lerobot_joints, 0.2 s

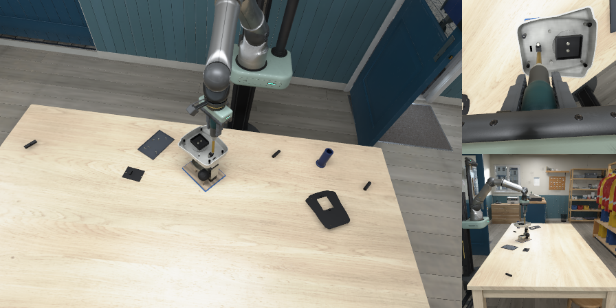R joints 30 39 28 75 -17 71 -140, 626 -135 1087, -1 0 -100, -66 -75 0, 34. Torso joints 570. Base. Camera 1214 -102 1788, -57 4 -82, -7 99 9
{"j1.pos": 29.9, "j2.pos": 38.5, "j3.pos": 27.6, "j4.pos": 75.2, "j5.pos": -17.3, "j6.pos": 71.0, "j7.pos": -140.0, "grip.pos": 31, "t1.pos": 570.1, "forward.pos": 0.0, "left.pos": 0.0, "turn_left.pos": 0.0}

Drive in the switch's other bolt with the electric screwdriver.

{"j1.pos": 29.9, "j2.pos": 38.6, "j3.pos": 27.6, "j4.pos": 75.2, "j5.pos": -17.4, "j6.pos": 70.9, "j7.pos": -140.0, "grip.pos": 22, "t1.pos": 570.2, "forward.pos": 0.0, "left.pos": -0.1, "turn_left.pos": 0.0}
